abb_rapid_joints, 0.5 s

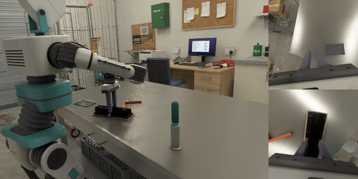R joints 64 36 -80 111 -112 92 153, 395 -126 45, 1 0 -100, -98 -18 -1, 46. L joints 92 67 -78 116 -105 100 48, 471 368 251, 31 23 -92, 8 -97 -21, 21. Torso joints 349. Base. Camera -490 -983 472, 77 59 -25, 60 -80 -6
T_ROB_R: MoveAbsJ [64.1,35.9,-80.4,111.1,-112.2,91.9,152.6], vmax, fine, tool0;
T_ROB_R: g_MoveTo 45.9;
T_ROB_L: MoveAbsJ [92.3,67.2,-77.8,115.9,-105.3,99.9,48.0], vmax, fine, tool0;
T_ROB_L: g_MoveTo 21.5;
Set_torso [348.7];
Set_base [0.0,0.0,0.0];

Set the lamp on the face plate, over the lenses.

T_ROB_R: MoveAbsJ [63.7,35.9,-80.4,109.8,-112.1,91.4,152.2], vmax, fine, tool0;
T_ROB_R: g_MoveTo 35.4;
T_ROB_L: MoveAbsJ [92.3,67.0,-77.8,115.6,-105.3,100.0,47.9], vmax, fine, tool0;
